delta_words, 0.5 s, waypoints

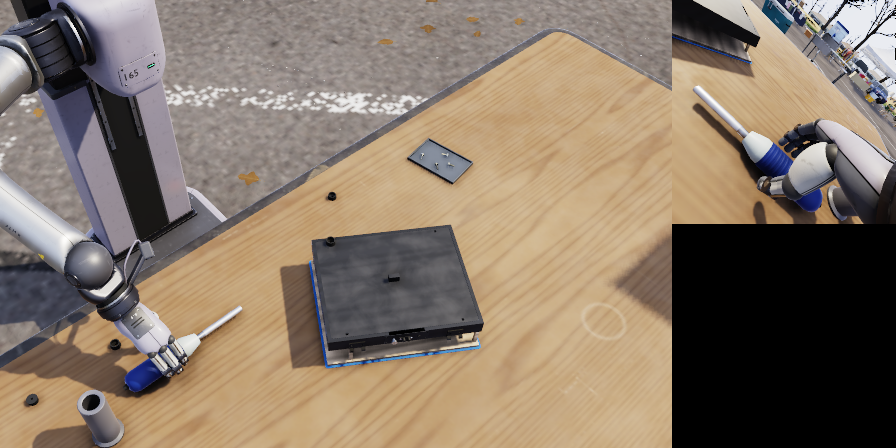R -258 996 567, 12 99 11, 69 0 -73, 48, tips 13 9 104, 17 70 105, 3 70 105, -10 70 103. Base. Camera 1788, 1 77 64, 100 -1 0

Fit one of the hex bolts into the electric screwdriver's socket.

R right 1 up 57 open 1t500500500i500500500r500501500 B500500500
